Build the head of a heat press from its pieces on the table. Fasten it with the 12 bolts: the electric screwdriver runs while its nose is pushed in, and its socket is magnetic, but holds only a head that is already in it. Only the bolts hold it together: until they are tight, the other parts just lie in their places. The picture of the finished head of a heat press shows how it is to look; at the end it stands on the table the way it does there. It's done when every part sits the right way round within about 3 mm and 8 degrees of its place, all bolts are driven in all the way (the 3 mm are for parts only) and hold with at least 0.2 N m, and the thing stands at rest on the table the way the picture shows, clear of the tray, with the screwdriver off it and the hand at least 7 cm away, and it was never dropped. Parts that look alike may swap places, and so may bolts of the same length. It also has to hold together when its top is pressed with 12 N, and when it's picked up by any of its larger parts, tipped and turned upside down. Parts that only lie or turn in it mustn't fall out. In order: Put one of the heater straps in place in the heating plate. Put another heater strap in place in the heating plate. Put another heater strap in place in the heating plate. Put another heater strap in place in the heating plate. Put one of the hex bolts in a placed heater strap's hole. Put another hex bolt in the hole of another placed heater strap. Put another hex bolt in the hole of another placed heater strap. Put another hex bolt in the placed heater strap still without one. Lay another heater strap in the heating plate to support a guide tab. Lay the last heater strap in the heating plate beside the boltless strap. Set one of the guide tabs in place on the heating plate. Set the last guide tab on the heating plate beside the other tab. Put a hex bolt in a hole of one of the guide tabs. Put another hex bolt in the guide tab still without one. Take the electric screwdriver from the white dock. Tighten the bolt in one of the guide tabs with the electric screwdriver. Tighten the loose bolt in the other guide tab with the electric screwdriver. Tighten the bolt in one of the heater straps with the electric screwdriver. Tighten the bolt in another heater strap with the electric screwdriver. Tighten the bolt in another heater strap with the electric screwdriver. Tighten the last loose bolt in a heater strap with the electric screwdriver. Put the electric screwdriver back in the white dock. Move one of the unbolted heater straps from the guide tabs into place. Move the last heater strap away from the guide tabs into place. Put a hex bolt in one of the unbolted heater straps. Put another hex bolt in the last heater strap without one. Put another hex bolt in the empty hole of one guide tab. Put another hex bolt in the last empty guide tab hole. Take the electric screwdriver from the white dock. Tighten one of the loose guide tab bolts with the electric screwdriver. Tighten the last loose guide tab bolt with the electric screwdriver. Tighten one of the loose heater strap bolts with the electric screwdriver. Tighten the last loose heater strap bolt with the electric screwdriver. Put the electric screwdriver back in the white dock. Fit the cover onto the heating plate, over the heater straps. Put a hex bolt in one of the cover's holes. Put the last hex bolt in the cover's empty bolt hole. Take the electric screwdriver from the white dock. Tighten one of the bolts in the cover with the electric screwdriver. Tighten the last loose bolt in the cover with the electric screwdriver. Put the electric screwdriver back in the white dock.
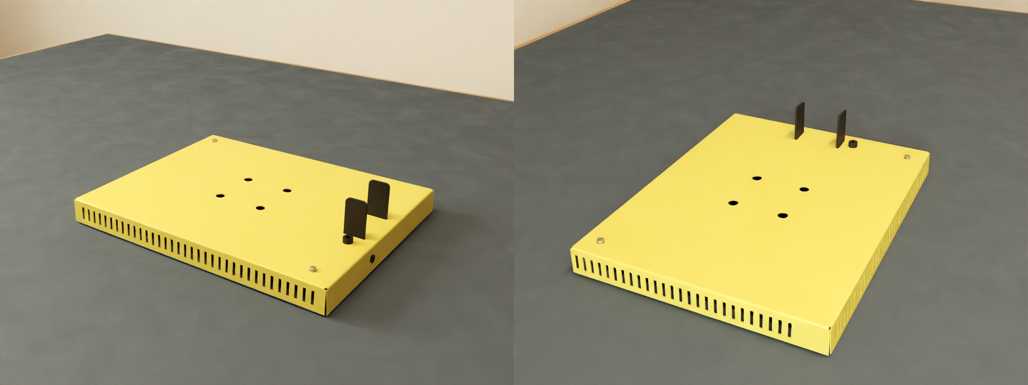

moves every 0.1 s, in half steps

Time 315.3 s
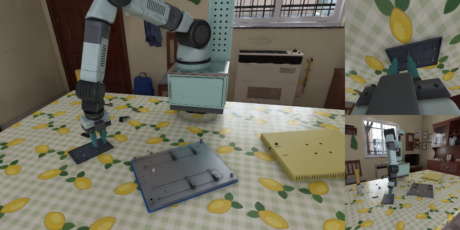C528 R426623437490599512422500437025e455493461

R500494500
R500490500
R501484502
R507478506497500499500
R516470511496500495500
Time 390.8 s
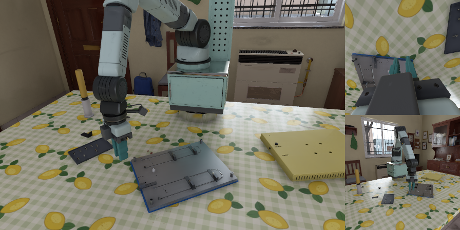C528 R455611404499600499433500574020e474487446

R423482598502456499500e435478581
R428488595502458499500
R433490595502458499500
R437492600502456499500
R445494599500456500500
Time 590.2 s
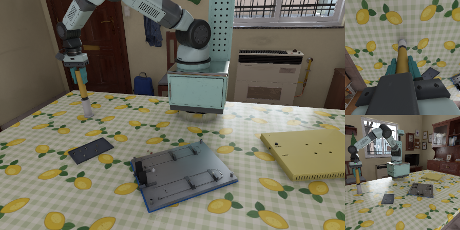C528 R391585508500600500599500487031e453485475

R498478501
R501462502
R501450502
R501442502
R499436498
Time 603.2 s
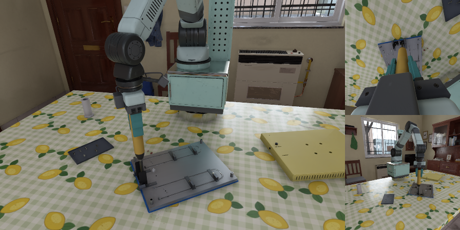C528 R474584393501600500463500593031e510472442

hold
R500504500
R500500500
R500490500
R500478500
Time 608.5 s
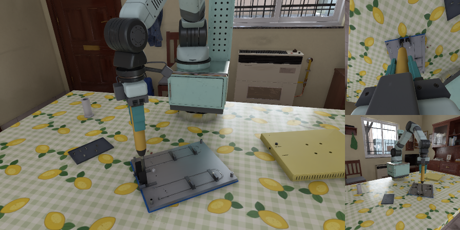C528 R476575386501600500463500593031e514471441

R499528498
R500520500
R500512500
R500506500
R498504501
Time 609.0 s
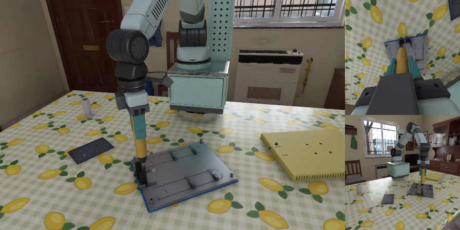C528 R477581386501600500463500593031e513474439

R500508500
R502510499
hold
R502508499
R500508500
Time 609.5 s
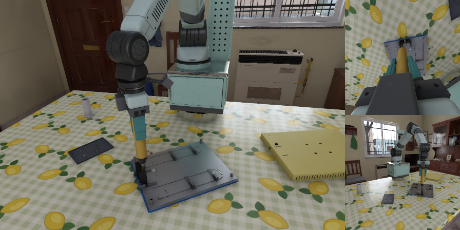C528 R476582386500600500463500593031e513474439

hold
hold
hold
hold
hold
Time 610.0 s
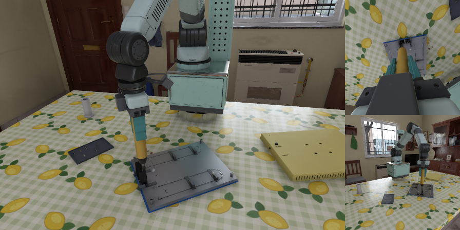C528 R477582386500600500463500593031e513474439

hold
R502506499
R500508500
R500510500
R501510502
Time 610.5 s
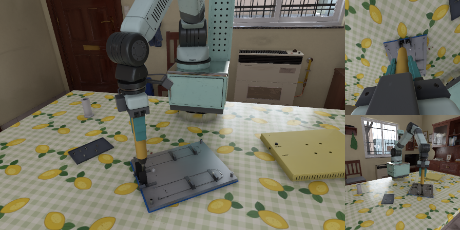C528 R476583386501600500463500593031e513474439

hold
hold
hold
R500508500
hold
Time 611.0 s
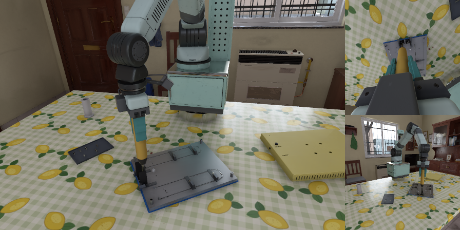C528 R476583386501600500463500593031e513474439

hold
hold
R501508502
hold
R501508502
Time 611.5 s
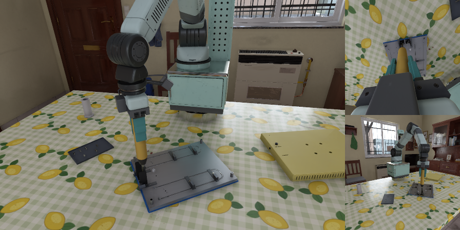C528 R476583386501600500463500593031e513474439

hold
R500510500
hold
R500510500
R501510502
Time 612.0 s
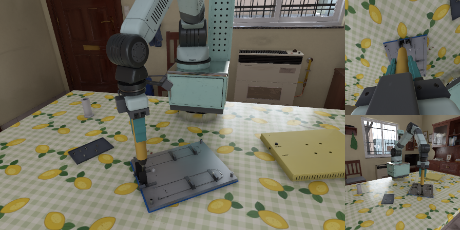C528 R476584386501600500463500593031e513475438

hold
R501510502
hold
hold
hold
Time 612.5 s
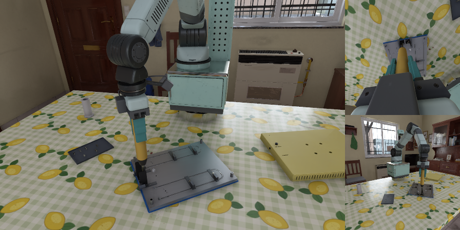C528 R476584386501600500463500593031e513475439

hold
hold
hold
hold
hold
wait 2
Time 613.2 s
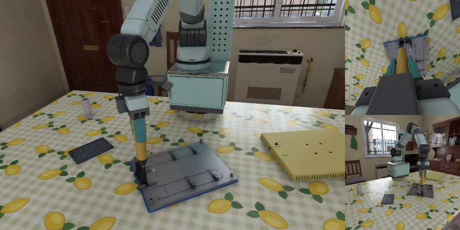C528 R476584386501600500463500593031e513475439

hold
hold
hold
hold
hold
hold
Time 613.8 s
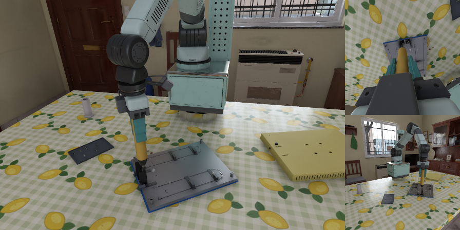C528 R476584386501600500463500593031e513475439

hold
hold
hold
hold
hold
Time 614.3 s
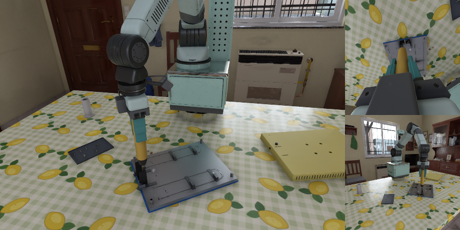C528 R476584386501600500463500593031e513475439

hold
hold
hold
hold
hold
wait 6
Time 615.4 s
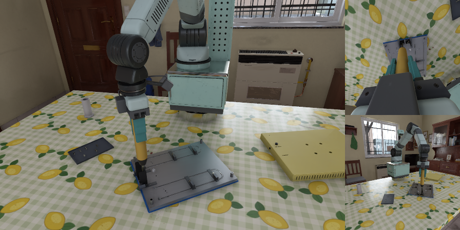C528 R476584386501600500463500593031e513475439

hold
hold
hold
hold
hold
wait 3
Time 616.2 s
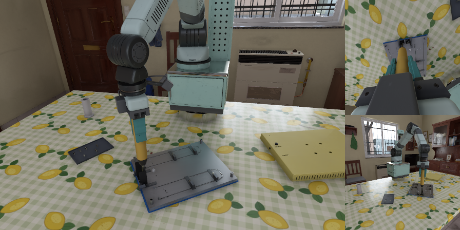C528 R476584386501600500463500593031e513475439

hold
hold
hold
hold
hold
hold
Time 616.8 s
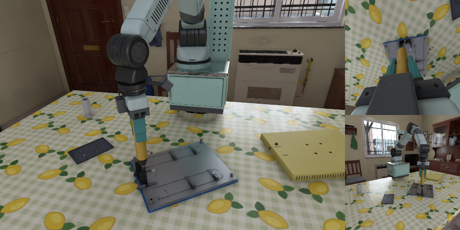C528 R476584386501600500463500593031e513475439

hold
R500506500
R500502500
R500492500
R501482502
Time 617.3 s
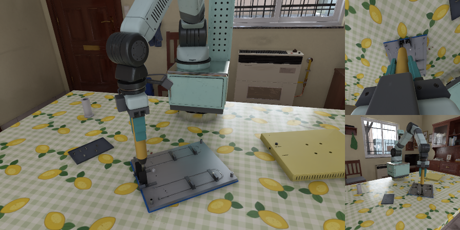C528 R476583386501600500463500593031e513474439

R509474500
R523462497
R548462494
R570464495
R592468496
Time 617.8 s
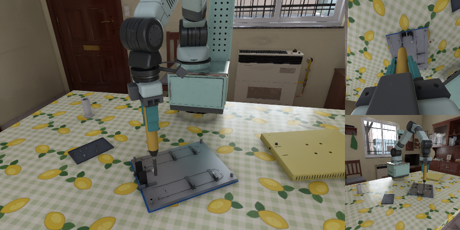C528 R487575385500600500463500593031e519469443

R604470498
R605472495
R589476498
R566484497
R545496498
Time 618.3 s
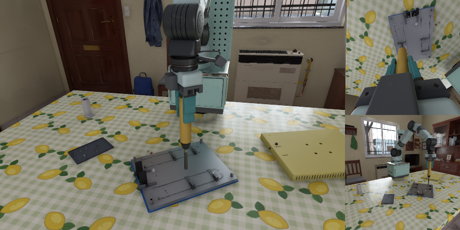C528 R508570384500600500463500593031e531465448

R523506497
R508510499
R500508500
R500506500
hold
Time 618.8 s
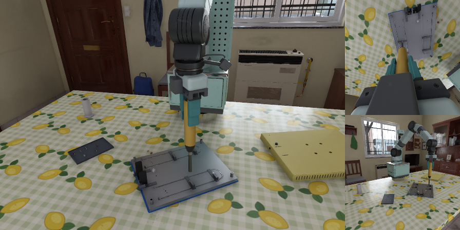C528 R511572384500600500463500593031e532466447

hold
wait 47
R500502500
R500512500
R498524501
R498532501
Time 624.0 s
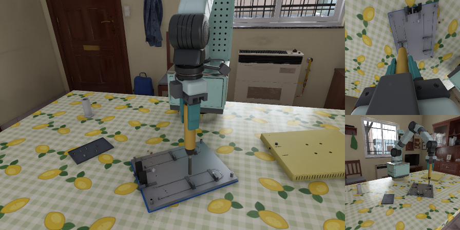C528 R511575384500600500462500593031e532467446

R498532501
R500526500
R499518498
R499512498
R499506498
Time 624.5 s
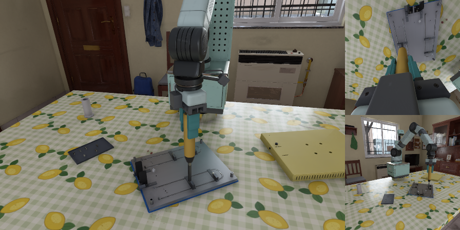C528 R511581384501600500463500593031e531470443

R502504499
R502506499
R501508502
R501508502
R501508502
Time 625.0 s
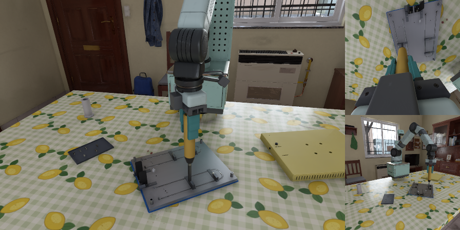C528 R511582384500600500463500593031e531470442

R503508501
hold
R501506502
hold
hold
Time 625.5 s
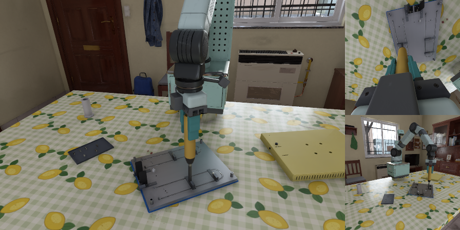C528 R511582384500600500463500593031e532470442

hold
hold
R500506500
hold
R500508500
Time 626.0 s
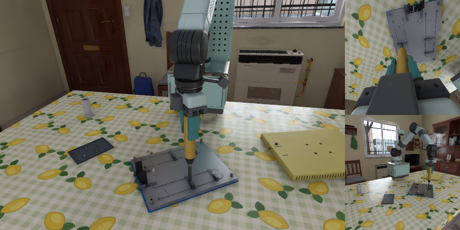C528 R511582384501600500463500593031e531470442

R501508502
R501510502
hold
R500508500
hold
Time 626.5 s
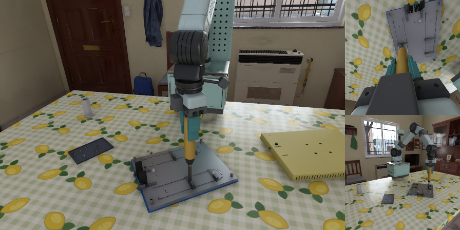C528 R511583384501600500463500593031e531471442

hold
hold
R501508502
hold
R501508502
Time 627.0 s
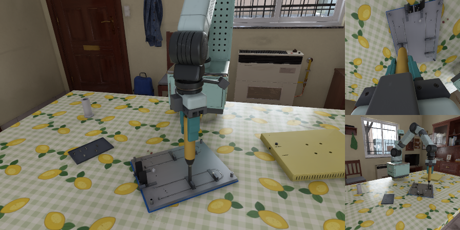C528 R511583384501600500463500593031e531471442

R500508500
hold
R501508502
R501508502
hold
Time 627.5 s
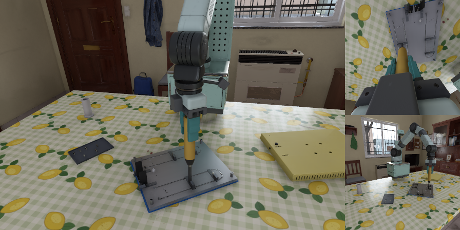C528 R511584384501600500463500593031e531471442

R500508500
hold
R501510502
hold
hold
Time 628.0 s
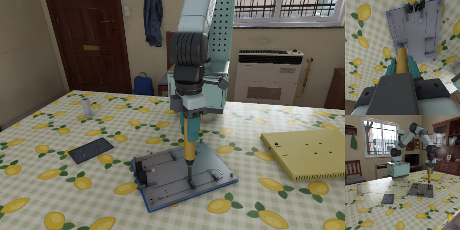C528 R511584384501600500463500593031e531471442

hold
hold
hold
hold
hold
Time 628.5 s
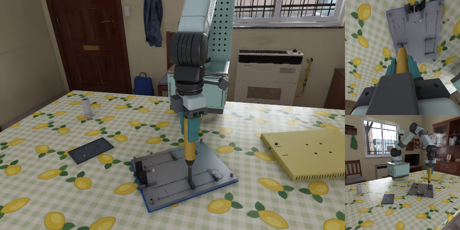C528 R511584384500600500462500592031e531471442

hold
hold
hold
hold
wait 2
R500502500
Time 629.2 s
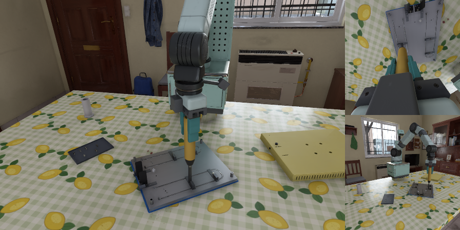C528 R511584384501600500463500593031e531471442

R500496500
R500488500
R503478501
R511464504
R526456508
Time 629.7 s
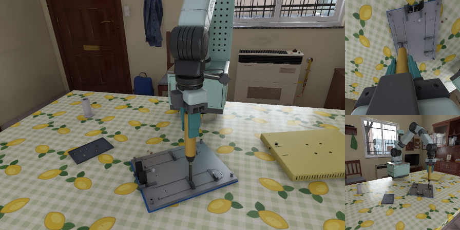C528 R512580384501600500463500593031e532469444

R547454517
R561458523
R567462527
R562470527
R548484520
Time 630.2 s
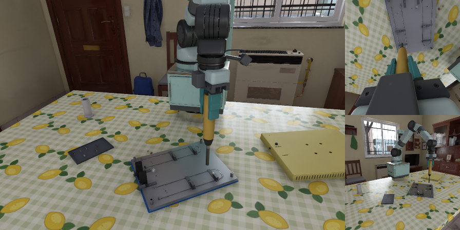C528 R525571389500600500463500593031e539461454

R530498513
R514506507
R503510503
R500510500
R500506500
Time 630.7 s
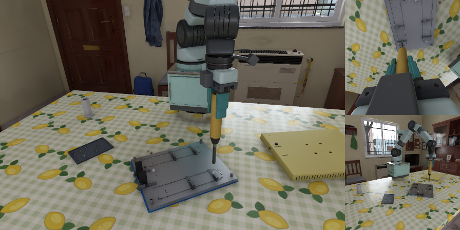C528 R530571392500600500463500593031e540461454

hold
hold
hold
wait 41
R500504500
R499516498
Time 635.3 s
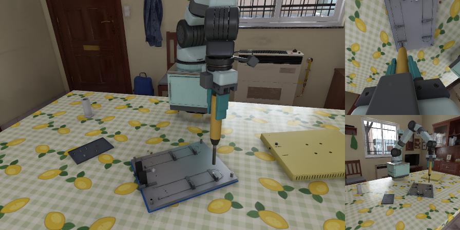C528 R530573392500600500463500593031e540462454

R499528498
R499534498
R500530500
R500524500
R500516500
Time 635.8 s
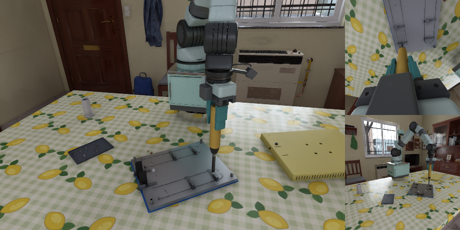C528 R530580392500600500463500593031e541465450

R500510500
R500506500
R500504500
R499504498
R497508499
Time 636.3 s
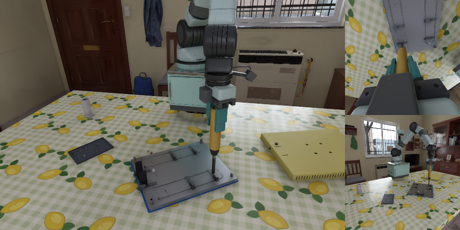C528 R530582392501600501463500593031e540466449

hold
R500508500
R500508500
hold
R499506498
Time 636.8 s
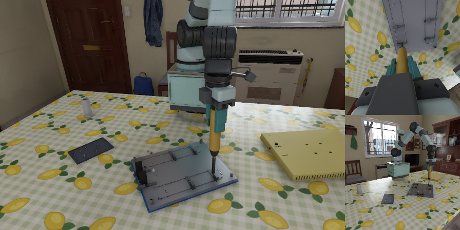C528 R530582392501600501463500593031e540466448

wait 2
R500506500
hold
R500508500
hold
R500510500
R500510500
hold
R500510500
R500512500
hold
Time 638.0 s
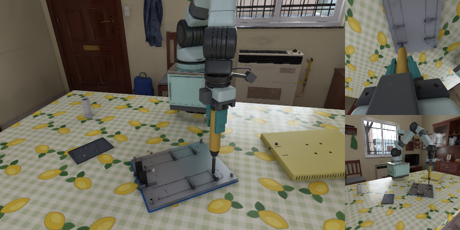C528 R530582391501600501463499593031e540467448

hold
hold
R501514502
hold
R501516502
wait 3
R501518502
hold
hold
R498520501
hold
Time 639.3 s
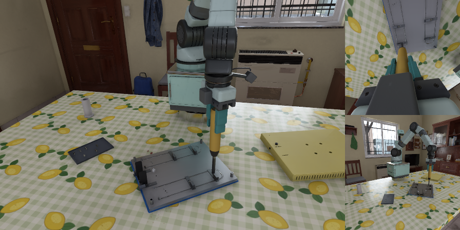C528 R530582392501600501463499593031e540467448

hold
R501520502
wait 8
R501518502
R501510502
R500502500
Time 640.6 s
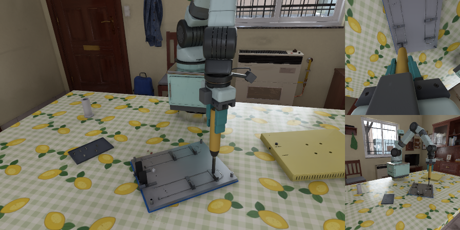C528 R530582392501600501463500593031e540466448

R500496500
R498494501
R499500498
R499504498
hold
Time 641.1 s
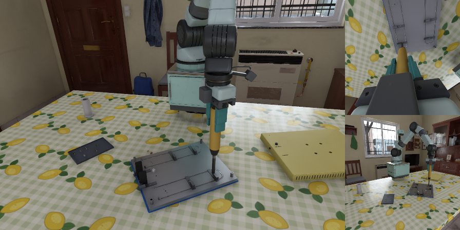C528 R530582391501600501463500593031e540466448

R500504500
hold
R501500502
hold
R499500503
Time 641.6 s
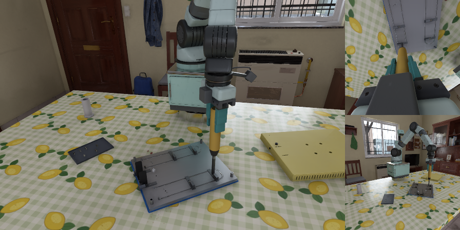C528 R530582392500600500463500593031e541466449

hold
R498500501
hold
hold
R500500500
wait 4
R500502500
R500504500
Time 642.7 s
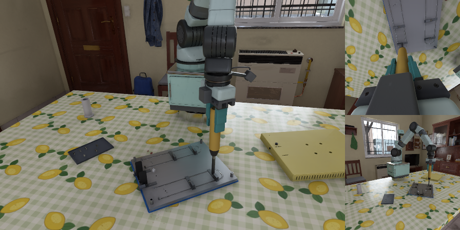C528 R530582392501600500463500593031e540466449

R502506499
R502508499e511508495
R502510499
hold
R500508500
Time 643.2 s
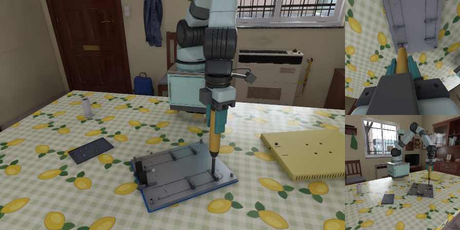C528 R530583392500600500463500593031e542467448

hold
R500508500
hold
R500508500
hold
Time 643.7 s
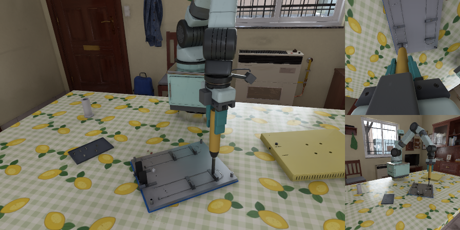C528 R530583391501600500463500593031e542467448

R500508500
hold
hold
R500508500
R500510500
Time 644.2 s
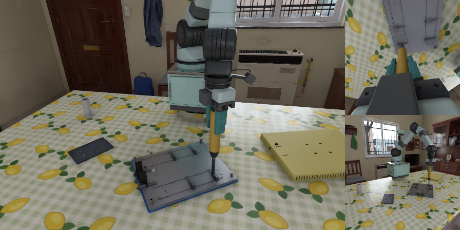C528 R530583391501600500463500593031e542467448

hold
hold
R500510500
hold
hold
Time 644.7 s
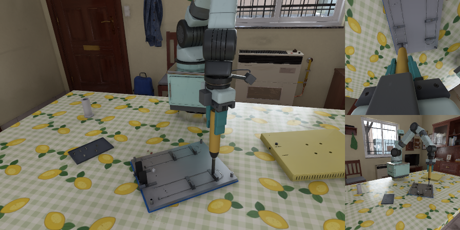C528 R530583391501600501463500593031e542467448

hold
hold
hold
hold
R500510500
